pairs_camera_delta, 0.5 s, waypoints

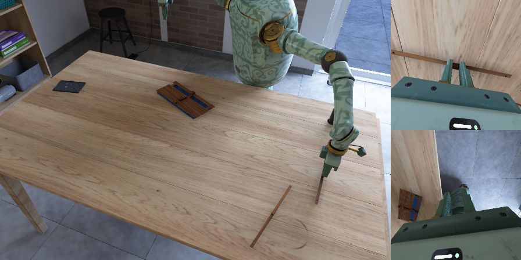R -171 -649 1698, -1 73 68, 14 -67 73, 27. L 511 163 1166, 0 74 68, -44 61 -66, 17. Base. Camera 948, 1 -73 -68

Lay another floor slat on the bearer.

R: position x=+0 y=+0 z=+0 rotation rx=-0.2 ry=+0.0 rz=-0.1 | L: position x=-135 y=-106 z=+84 rotation rx=+0.2 ry=+20.1 rz=+19.1 grip=-16 | base forward=+0 left=+0 turn_left=+0.0
